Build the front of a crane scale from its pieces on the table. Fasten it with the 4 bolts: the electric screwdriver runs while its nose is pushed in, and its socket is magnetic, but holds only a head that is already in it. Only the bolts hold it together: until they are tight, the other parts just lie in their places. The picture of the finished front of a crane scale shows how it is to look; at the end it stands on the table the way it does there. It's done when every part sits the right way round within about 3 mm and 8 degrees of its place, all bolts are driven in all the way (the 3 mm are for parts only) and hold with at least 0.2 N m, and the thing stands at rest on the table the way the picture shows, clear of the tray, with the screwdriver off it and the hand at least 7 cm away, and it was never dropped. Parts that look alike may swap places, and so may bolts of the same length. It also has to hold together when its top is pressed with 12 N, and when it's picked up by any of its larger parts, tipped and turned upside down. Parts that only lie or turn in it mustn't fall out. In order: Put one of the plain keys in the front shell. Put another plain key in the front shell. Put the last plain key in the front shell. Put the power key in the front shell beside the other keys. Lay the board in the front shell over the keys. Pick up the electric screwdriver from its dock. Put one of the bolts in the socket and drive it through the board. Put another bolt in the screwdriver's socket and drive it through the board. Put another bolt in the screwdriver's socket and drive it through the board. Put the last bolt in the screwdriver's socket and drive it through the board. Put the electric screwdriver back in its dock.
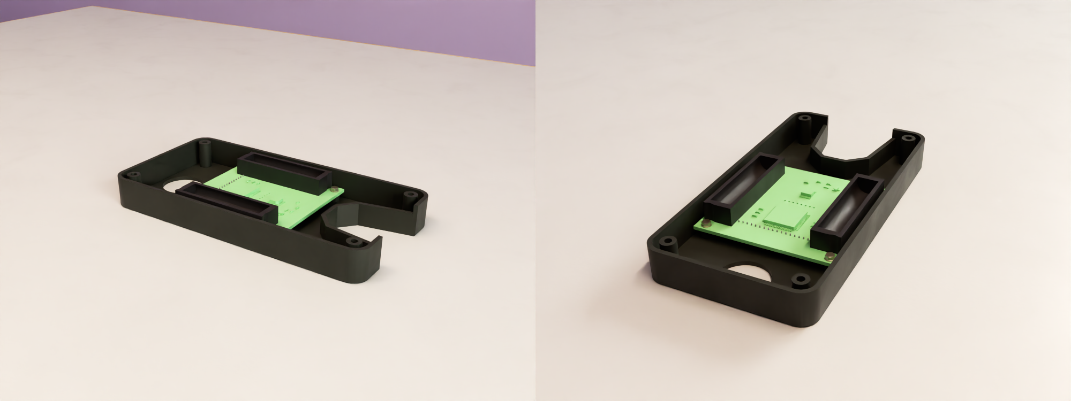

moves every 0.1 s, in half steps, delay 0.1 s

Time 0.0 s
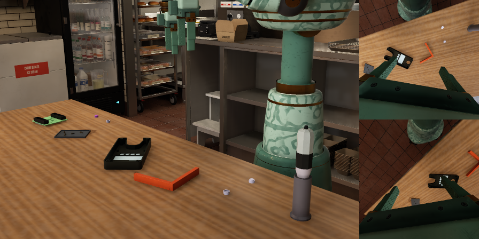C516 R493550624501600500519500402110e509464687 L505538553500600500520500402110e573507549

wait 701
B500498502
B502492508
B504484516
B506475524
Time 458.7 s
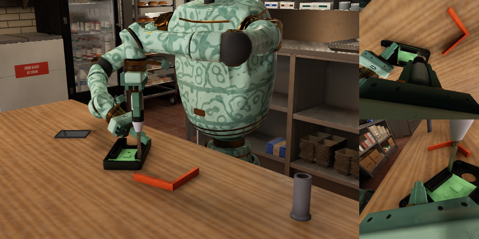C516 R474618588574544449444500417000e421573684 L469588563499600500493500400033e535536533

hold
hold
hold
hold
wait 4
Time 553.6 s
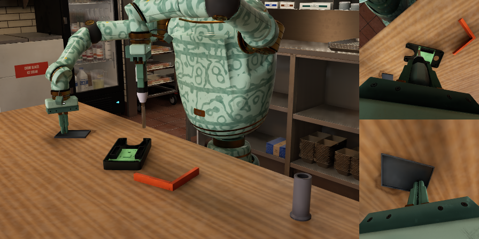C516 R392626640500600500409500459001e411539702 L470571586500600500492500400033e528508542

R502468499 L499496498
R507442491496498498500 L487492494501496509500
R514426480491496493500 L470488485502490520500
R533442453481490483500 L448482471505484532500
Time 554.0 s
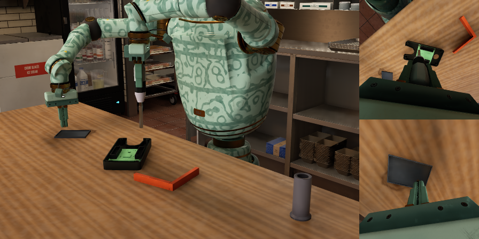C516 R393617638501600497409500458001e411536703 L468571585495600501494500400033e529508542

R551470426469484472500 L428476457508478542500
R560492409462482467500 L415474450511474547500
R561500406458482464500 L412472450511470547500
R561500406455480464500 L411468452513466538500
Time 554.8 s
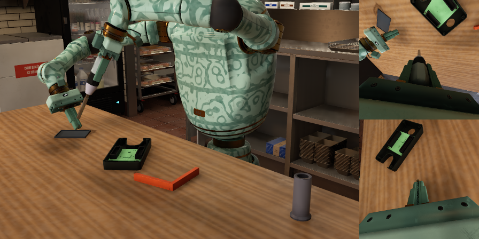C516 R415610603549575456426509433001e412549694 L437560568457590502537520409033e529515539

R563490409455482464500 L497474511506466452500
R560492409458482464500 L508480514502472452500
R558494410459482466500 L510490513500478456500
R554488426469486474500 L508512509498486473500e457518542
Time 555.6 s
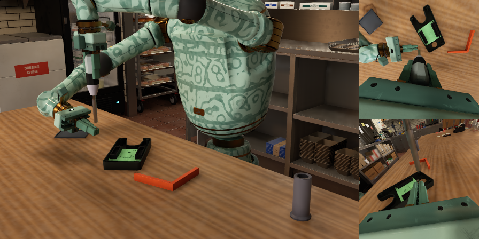C516 R436604573579528445443500418001e425566664 L436561570499600499565500424033e509510559

Re489510509
L497494499
R504498502
hold
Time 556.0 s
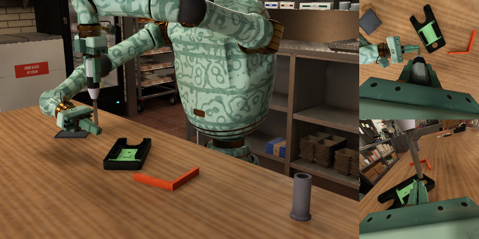C516 R438603572579528445443500418001e424567665 L436563570499600499565500424033e508513558

hold
hold
hold
hold
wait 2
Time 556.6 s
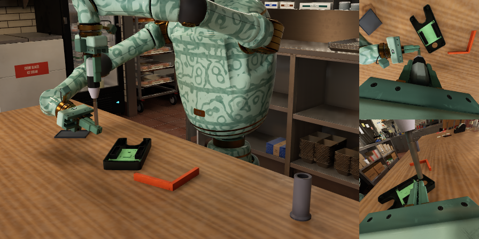C516 R438603572579528445443500418001e424567665 L436563570499600499565500424033e508513558

hold
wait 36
L505496504
L511498510
L511498510
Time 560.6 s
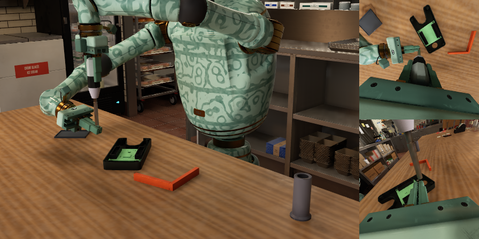C516 R438603572579528445443500418001e424567665 L436563570499600499565500424033e509513558

L507500508
R501498502 L505502504
L504504502
L503502501
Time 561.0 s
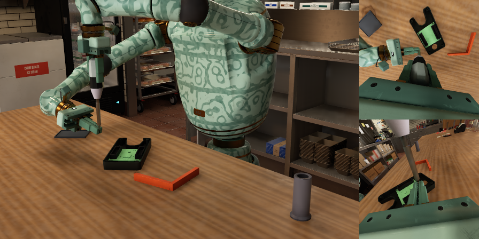C516 R438603572579528445443500418001e424567665 L438564572499600499565500424033e510512557

L503500501
L502500499500516500500
L502500499500538500500
L502500499498550501500
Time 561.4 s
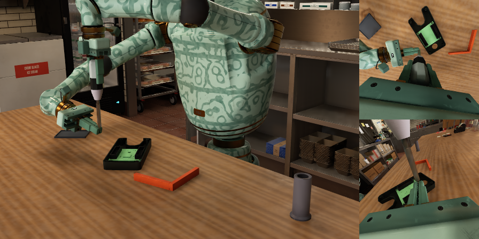C516 R438603572579528445443500418001e424567665 L438565572499600500559501419033e510513557

L503498501497552499500
L503498501499552498500
L501498502499552498500
L501500502500552500500
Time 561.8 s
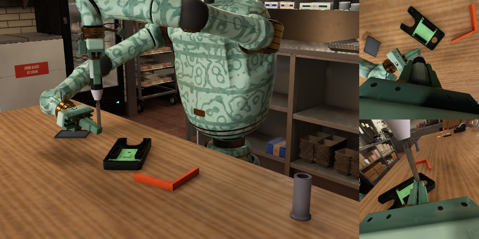C516 R438603572579528445443500418001e424567665 L438565572499600500523500403033e509517555

L501500502500552500500
L502500499500552500500
L502500499500552500500
L502498499500552500500
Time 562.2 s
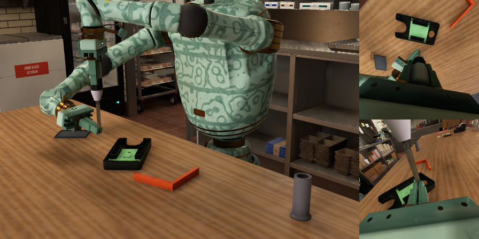C516 R438603572579528445443500418002e424567665 L438566572499600500485500401033e509520555

L503498501498552501500
L503498501498552501500
L501498502499552498500
L500498500499552498500
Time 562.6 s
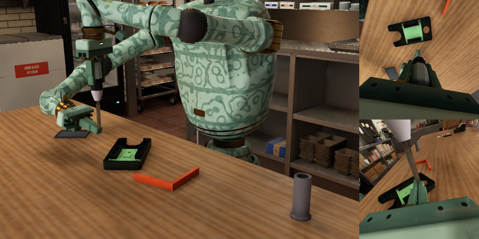C516 R438603572579528445443500418001e424567665 L438566572498600501452500412033e509524554

L500498500500552500500
L503498501500538500500
L503498501
hold
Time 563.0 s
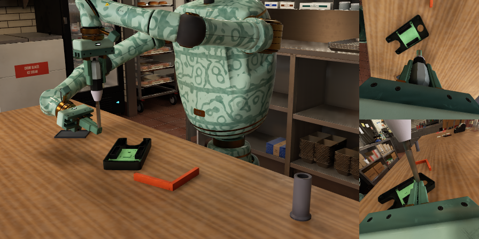C516 R438603572579528445443500418001e424567665 L438566572499600501424500435033e508526555

hold
hold
hold
R501498502500500500514
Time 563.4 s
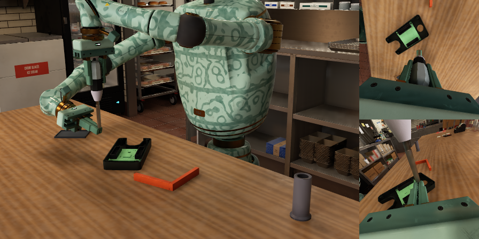C516 R438603572579528445443500418001e424567665 L438566572499600501424500435033e508527555

R501498502500500500511
hold
hold
hold
L503494501
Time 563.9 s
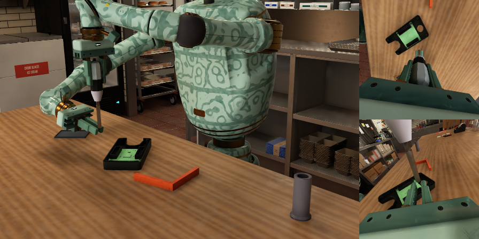C516 R438603572579528445443500418012e424567665 L438566572500600501424500435033e507527555

hold
L504494502
L502490503
L501486502
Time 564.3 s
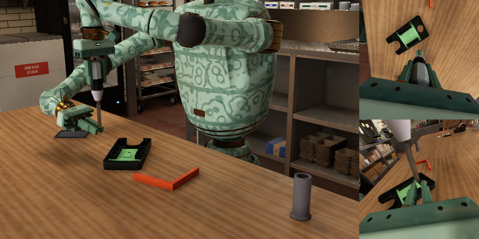C516 R438603572579528445443500418012e424567665 L438566572500600501424500435033e508526554

L500482500
L500480500
L500480500
hold
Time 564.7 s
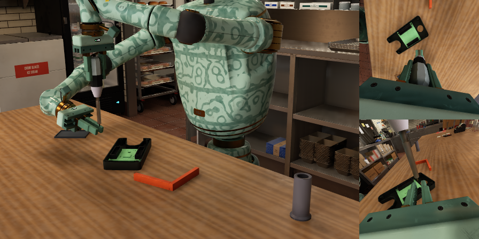C516 R438603572579528445443500418012e424567665 L438562572500600501424500435033e507524555

L503494501
hold
hold
L501496502
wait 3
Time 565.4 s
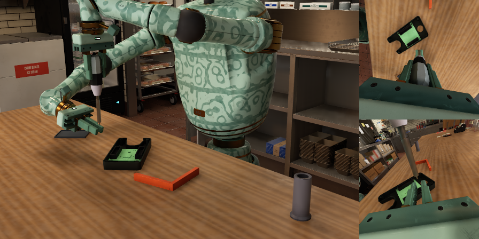C516 R438603572579528445443500418012e424567665 L438562572500600501424500435033e507524555

hold
hold
hold
hold
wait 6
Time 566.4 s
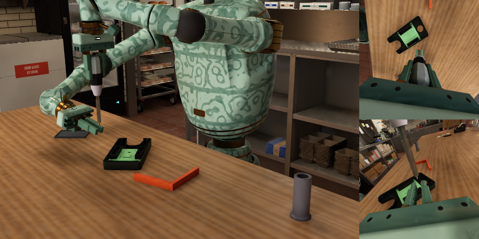C516 R438603572579528445443500418012e424567665 L438562572500600501424500435033e507524555

hold
hold
hold
hold
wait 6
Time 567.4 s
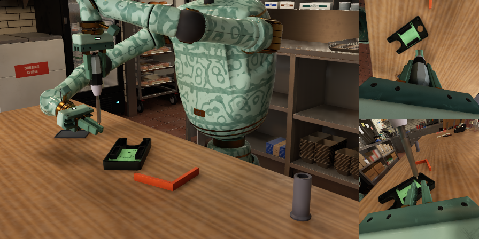C516 R438603572579528445443500418012e424567665 L438562572500600501424500435033e507524555

hold
hold
hold
hold
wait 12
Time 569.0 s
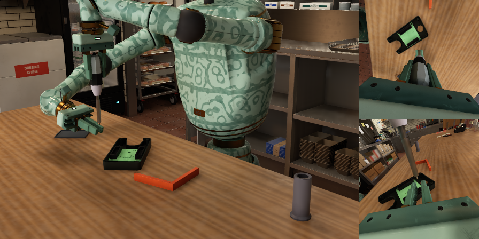C516 R438603572579528445443500418012e424567665 L438562572500600501424500435033e507524555

hold
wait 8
R492500507 L503500498500496500500
R480502517500500500497 L507504496498486501500
R479508538502500503506 L510510494498472501500
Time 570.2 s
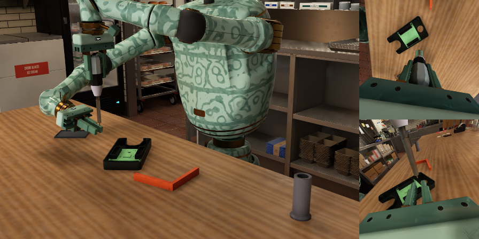C516 R437603573579528445443500418012e424567665 L438562571500600501426500433033e508524555

R492514561506500510490 L515516491500460500500
R511522577509500515500 L521520485502450499500
R526530582514500520500 L524522481500444500500
R537536559512500516500 L524526481500442500500
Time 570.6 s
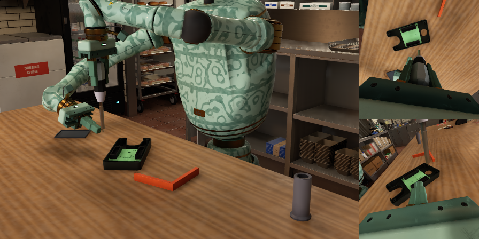C516 R436608586576537447443500418000e419566678 L442567569499600500451500413033e511524551

R548538523506500510500 L524530481500442500500
R546534496 L520536483500452500500
R536524486 L515544486500466500500
R522514489 L510544494500482500500
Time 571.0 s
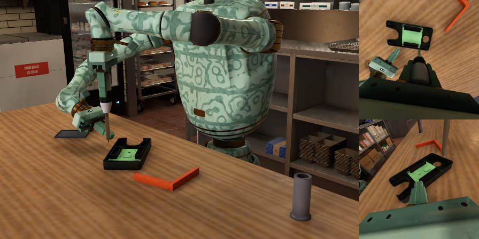C516 R445615590573544448443500418000e418568686 L446574565499600500487499401033e516525546

R510506497 L505536497
L503520501
hold
L501498502500500500500
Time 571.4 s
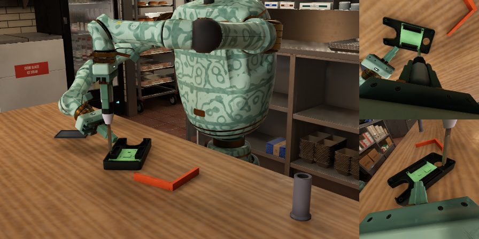C516 R447616589573544448443500418000e419569685 L447582564499600500492500400033e517529544

hold
hold
hold
hold
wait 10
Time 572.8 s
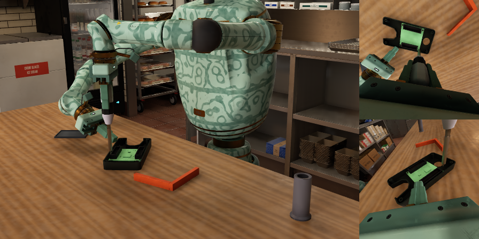C516 R447616589573544448443500418000e419569685 L446582564499600500492500400033e517529544

hold
hold
hold
hold
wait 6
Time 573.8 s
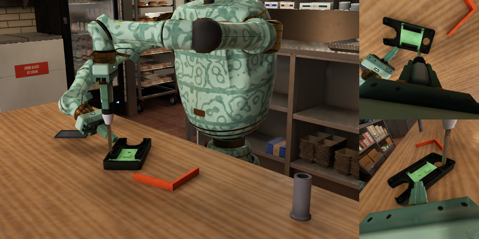C516 R447616589573544448443500418000e419569685 L446582564499600500492500400033e517529544

hold
hold
hold
hold
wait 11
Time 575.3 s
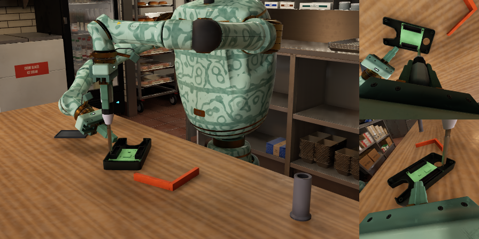C516 R447616589573544448443500418000e419569685 L446582564499600500492500400033e517529544

hold
hold
hold
hold
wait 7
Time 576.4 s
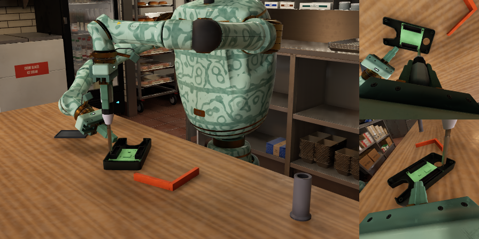C516 R447616589573544448443500418000e419569685 L446582564499600500492500400033e517529544

hold
hold
hold
hold
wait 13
